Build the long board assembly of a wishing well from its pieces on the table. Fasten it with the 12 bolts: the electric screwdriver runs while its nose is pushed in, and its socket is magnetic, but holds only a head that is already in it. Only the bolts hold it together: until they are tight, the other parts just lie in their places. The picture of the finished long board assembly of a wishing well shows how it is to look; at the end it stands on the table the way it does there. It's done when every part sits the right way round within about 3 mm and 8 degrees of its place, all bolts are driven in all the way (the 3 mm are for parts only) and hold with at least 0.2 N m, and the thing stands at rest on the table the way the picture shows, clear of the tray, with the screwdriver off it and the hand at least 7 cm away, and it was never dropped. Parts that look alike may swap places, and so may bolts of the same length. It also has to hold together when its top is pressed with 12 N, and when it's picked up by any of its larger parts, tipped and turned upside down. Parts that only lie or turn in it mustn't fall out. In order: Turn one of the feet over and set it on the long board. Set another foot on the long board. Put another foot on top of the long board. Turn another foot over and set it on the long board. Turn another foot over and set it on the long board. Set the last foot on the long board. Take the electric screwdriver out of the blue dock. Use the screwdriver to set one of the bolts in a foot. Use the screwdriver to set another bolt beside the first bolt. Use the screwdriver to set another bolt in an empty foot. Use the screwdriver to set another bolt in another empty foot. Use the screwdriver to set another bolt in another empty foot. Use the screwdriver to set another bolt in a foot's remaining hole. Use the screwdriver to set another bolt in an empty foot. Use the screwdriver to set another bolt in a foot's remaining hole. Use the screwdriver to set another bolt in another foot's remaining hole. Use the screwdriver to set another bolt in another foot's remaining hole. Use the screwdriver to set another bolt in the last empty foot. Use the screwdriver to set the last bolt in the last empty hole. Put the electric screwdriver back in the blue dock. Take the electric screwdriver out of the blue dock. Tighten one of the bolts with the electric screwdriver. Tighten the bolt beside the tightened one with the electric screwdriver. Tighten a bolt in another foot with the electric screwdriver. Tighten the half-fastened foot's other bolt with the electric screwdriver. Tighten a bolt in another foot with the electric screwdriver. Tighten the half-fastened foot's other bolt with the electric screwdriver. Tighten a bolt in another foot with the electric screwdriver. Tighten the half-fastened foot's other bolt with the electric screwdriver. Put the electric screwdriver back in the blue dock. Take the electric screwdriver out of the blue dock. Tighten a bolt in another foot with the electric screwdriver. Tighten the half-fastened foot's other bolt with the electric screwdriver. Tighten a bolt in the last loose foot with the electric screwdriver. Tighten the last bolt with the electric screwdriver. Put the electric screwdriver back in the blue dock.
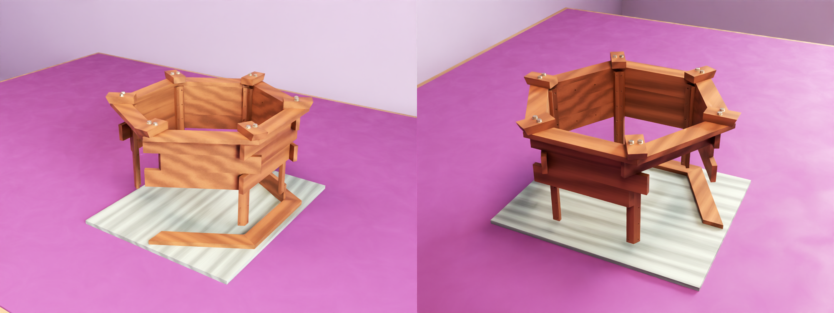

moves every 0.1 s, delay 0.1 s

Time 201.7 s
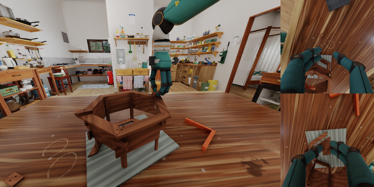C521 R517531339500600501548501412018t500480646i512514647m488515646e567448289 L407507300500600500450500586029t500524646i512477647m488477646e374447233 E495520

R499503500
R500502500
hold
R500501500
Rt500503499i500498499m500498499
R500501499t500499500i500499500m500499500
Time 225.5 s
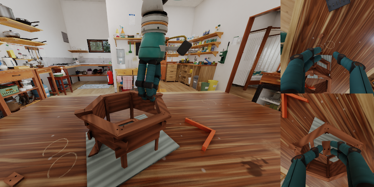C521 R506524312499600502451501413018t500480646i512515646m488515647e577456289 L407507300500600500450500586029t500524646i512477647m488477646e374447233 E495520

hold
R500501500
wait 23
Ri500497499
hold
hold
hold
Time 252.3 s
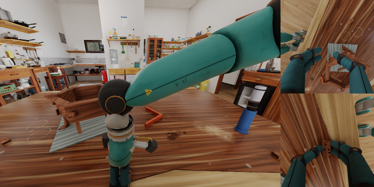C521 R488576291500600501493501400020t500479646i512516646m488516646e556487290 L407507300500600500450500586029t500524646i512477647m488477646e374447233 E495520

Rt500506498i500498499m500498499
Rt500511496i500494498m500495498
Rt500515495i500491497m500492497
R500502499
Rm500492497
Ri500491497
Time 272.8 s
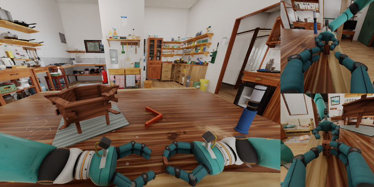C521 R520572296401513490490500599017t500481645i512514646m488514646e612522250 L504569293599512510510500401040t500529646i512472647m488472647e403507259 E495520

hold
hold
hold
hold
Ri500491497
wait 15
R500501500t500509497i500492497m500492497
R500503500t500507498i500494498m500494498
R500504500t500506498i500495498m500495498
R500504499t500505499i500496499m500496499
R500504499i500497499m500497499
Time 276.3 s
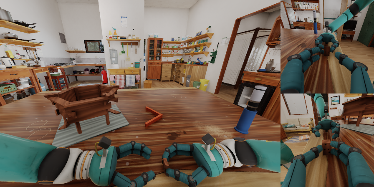C521 R520574296401513490490500599018t500480645i512515646m488515646e612523250 L504569293599512510510500401040t500529646i512472647m488472647e403507259 E495520

Rt500499500i500501500m500501500
Rt500498500i500502500m500502500
Rt500497500i500504500m500504500
Rt500496500i500505500m500505500
Rt500495500i500507500m500507500
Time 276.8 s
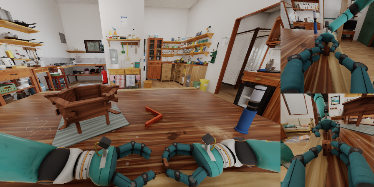C521 R520574296401513490490500599023t500478646i512518646m488518646e612523250 L504569293599512510510500401040t500529646i512472647m488472647e403507259 E495520

hold
Rt500498500m500504501
Ri500502501
hold
R504499501
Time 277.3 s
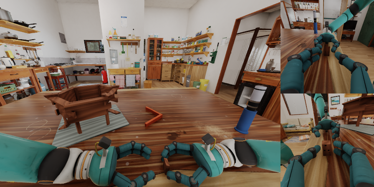C521 R520574296401513490490500599034t500474646i512524646m488525647e612523250 L504569293599512510510500401040t500529646i512472647m488472647e403507259 E495520

R509498501
R516496502
R523493502
R531488503
R534485502
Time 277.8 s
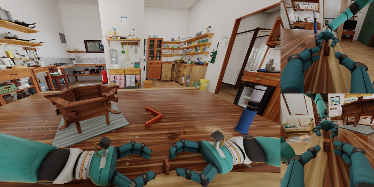C521 R528571297401513490490500600034t500474646i512525647m488525647e615521249 L504569293599512510510500401040t500529646i512472647m488472647e403507259 E495520

R522490501
R507497501
hold
hold
hold
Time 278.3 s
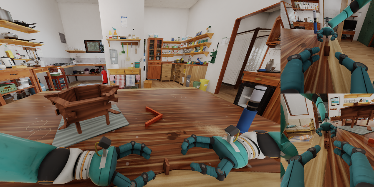C521 R536568298401513490490500599034t500474646i512525647m488525647e619517248 L504569293599512510510500401040t500529646i512472647m488472647e403507259 E495520

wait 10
L501501500t500496500i500504500m500504500
L506503500t500496499i500503499m500502500
L512506501t500493498i500506498m500505499
L517508502500500501500t500490497i500509498m500508498
L519508502
L518506502t500503501i500498501m500500501
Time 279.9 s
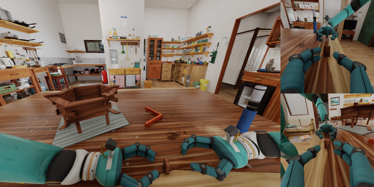C521 R536568298401513490490500599034t500474646i512525647m488525647e619517248 L508571294599513510510500401028t500522644i512478646m488476646e407510260 E495520

L515504502
L511502502t500507502
L508501501
L505500500m500499500
hold
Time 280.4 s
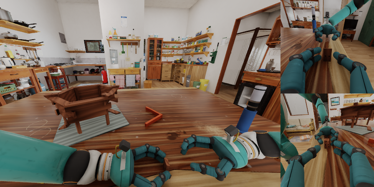C521 R536568298401513490490500599034t500474646i512525647m488525647e619517248 L515573295599513510510500401031t500525645i512476646m488477647e413513261 E495520

hold
Lt500497500i500504500m500505500
Lt500496500i500505500
Lt500496500m500505500
Lt500496500i500505500m500505500
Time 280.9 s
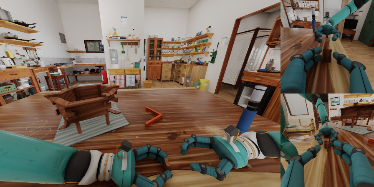C521 R536568298401513490490500599034t500474646i512525647m488525647e619517248 L516573295599513510510500401025t500522645i512480646m488480647e413513261 E495520

Lt500496500i500505500m500505500
Lt500496500i500505500m500505500
Lt500501500i500505500m500501500
Lt500498499i500502499m500503499
Lt500493498i500504498m500505498
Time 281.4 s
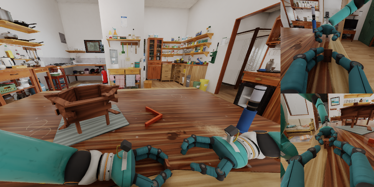C521 R536568298401513490490500599034t500474646i512525647m488525647e619517248 L516573295599513510510500401019t500520646i512484647m488484647e413513261 E495520

L500501500t500489496i500505497m500507497
hold
Li500507498m500508498
hold
Lm500508497
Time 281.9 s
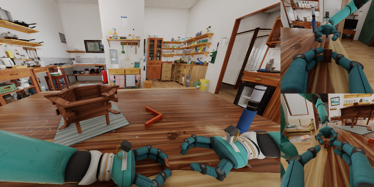C521 R536568298401513490490500599034t500474646i512525647m488525647e619517248 L516573295599513510510500401017t500518645i512484646m488484647e413513261 E495520

hold
Lt500491497
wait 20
Lm500507498
hold
hold
hold
hold
hold
R500499500 L500500500
R501493500500499499500 L499493500499500502500t500493498i500505498m500506498
R501484500500497497500 L498483501499498505500t500494498m500505498
R503477503501491493500 L495472504499493510500i500504498
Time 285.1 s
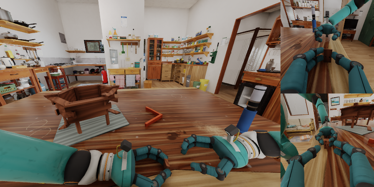C521 R536566298401513489489500599034t500474646i512525647m488525647e620516248 L516573295598514510510500401017t500518645i512484646m488484647e412512262 E495520

R506474505503485488500 L492468504498489516500t500495499i500504499
R509474507504482484500 L489468504496486520500m500504499
R511477508504482484500 L486473504495485519500i500503499
R513477509506482484500 L483475506494484518500e479516475
R514476509507481484500 L481476509493481518500t500496498e491510487
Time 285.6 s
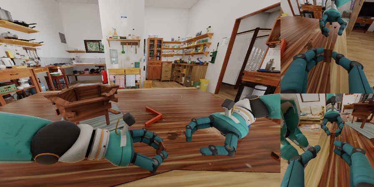C521 R540554300413536467464500593034t500474646i512525647m488525647e620500259 L511557297586542528531500405018t500519646i512484646m488484647e396506255 E495520

R515474510509480484500 L481475511492478517500
R516475510510480484500 L480478511491477515500m500504499
R517475510511480485500 L482478511491476514500
R516474510512480486500 L483479511490476513500e517483522
R516475509513480487500 L485480510489476510500e519476525
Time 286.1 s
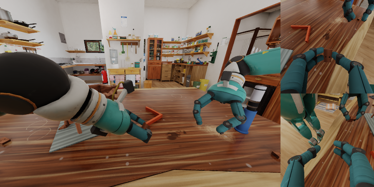C521 R549541305443565450433499574034t500474646i512525647m488525647e615483270 L499545303555569547565500424018t500519645i512484646m488484647e396506255 E495520

R515474510514480488500 L485480509489474509500
R515475509515480489500 L485481508489474508500
R516476509516479491500 L485483509489474506500
R516477508516479492500 L485484509489474505500t500496499
R516477508516480493500 L486484510489474504500
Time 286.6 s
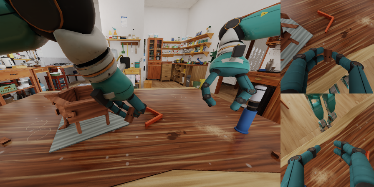C521 R559528310478587456410499544034t500474646i512525647m488525647e612470274 L490535308520585548593500462018t500519645i512484646m488484647e406496266 E495520

R515477508517481494500 L486484510490473503500
R515477508518481495500 L485485510490473501500e513481510
R514478507517481497500 L485486510491473500500e507470509
R513480506515483499500 L484488510492473500500e504467508
R513484506513486499500 L484490510492473498500e502470505
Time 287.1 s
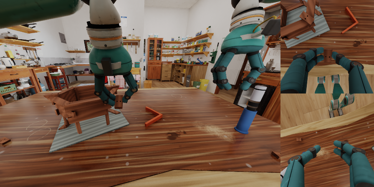C521 R567516315498598483400500509034t500474646i512525647m488525647e617460268 L481527312496594534599500512018t500519645i512484646m488484647e413486272 E495520

R511486505510489500500 L484492511492473497500e501478503
R509486504507492501500 L483491512493473497500e500479501
R508489504503496500500 L483493511494473497500
R507491504501499500500 L483492510495473496500
L483495509496473496500e496491499
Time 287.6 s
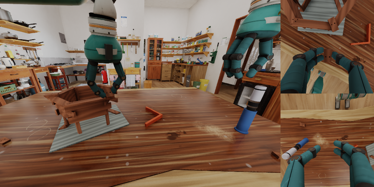C521 R573508318500600499400500490034t500474646i512525647m488525647e622456262 L472522318487598516580500560018t500519645i512484646m488484647e413474274 E495520

R501499500 L482496509496472496500e495486498
L483495509497472496500
L484496509498472496500
L484499509498472495500
L483499509499473495500
